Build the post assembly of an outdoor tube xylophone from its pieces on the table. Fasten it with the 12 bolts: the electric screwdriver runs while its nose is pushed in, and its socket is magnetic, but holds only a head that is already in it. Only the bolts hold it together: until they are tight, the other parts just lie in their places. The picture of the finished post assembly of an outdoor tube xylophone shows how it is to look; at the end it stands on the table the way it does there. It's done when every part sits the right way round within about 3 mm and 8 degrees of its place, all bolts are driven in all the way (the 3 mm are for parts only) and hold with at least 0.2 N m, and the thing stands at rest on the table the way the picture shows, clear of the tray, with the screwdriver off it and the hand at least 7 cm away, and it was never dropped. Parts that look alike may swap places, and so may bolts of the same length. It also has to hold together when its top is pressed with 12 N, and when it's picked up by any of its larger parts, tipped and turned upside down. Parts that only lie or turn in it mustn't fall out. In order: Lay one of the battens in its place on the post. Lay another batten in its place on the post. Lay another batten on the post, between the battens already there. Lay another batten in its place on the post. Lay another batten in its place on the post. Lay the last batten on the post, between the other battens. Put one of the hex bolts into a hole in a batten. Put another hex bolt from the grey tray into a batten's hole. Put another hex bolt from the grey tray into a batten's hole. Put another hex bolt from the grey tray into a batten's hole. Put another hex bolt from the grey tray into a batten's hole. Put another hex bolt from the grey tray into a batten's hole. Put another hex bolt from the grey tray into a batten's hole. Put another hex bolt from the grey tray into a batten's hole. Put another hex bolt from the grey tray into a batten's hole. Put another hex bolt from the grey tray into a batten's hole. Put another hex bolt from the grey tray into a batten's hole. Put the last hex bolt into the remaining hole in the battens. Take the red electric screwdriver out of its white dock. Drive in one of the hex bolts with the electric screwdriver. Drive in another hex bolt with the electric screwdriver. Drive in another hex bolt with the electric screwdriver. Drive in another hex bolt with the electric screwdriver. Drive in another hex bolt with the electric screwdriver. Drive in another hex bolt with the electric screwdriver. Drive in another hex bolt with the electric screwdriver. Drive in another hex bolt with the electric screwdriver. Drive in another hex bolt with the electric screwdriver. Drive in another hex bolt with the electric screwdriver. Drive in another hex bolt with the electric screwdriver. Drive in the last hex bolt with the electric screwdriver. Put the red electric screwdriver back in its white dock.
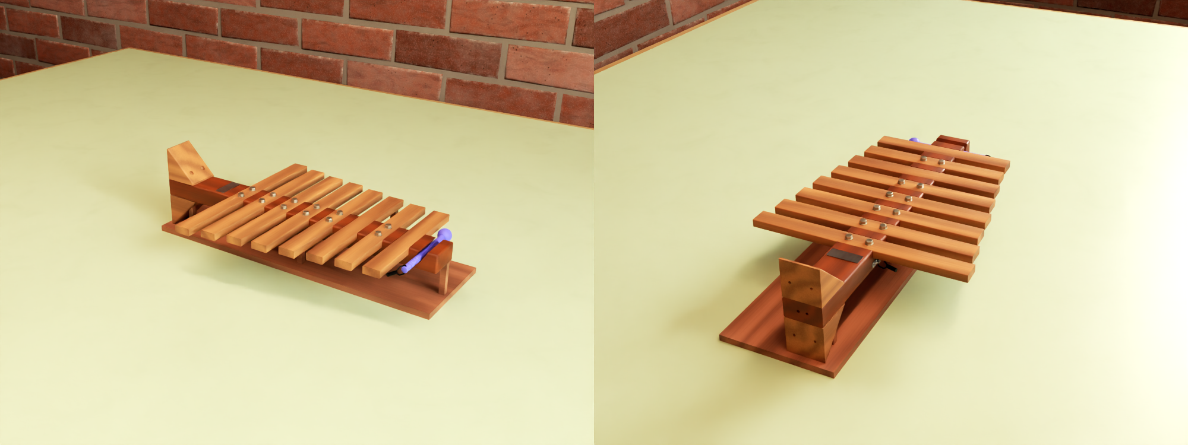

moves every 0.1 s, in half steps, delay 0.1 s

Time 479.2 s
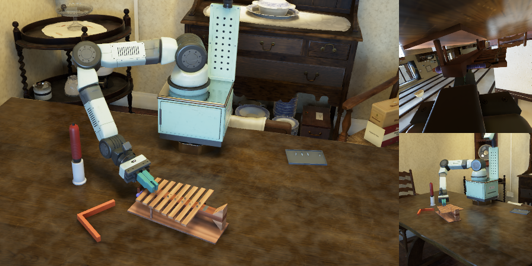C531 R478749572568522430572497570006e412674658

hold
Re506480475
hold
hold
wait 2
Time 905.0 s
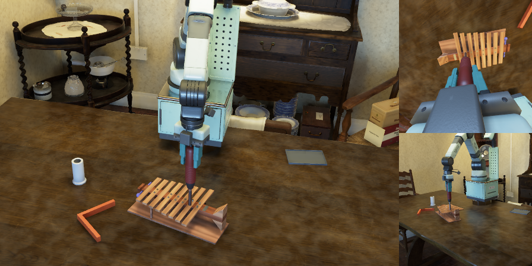C531 R507714559500600496410501543032e510601621

hold
hold
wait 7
R506504500504500505500
R517504494506500511500
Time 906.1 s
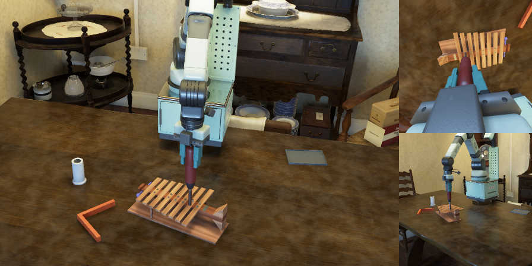C531 R507714559500600496410501543032e510601621

R530506488511500519500
R538508482515500524500
R546512480517500530500
R547516482517500530500
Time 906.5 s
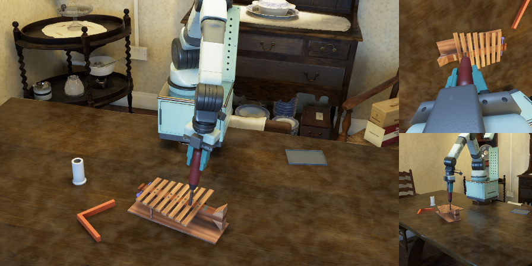C531 R512714556486599503411486543032e521606618

R547518482516500528500
R542520481516502526500
R530516488510502518500
R517508494506500506500
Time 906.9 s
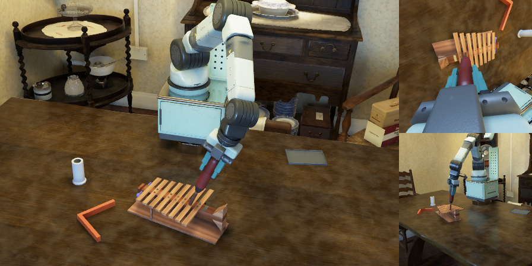C531 R521716552463592514417461540032e535619612

R504496499
R501486502
R490478508496502489500
R477472514492502482500
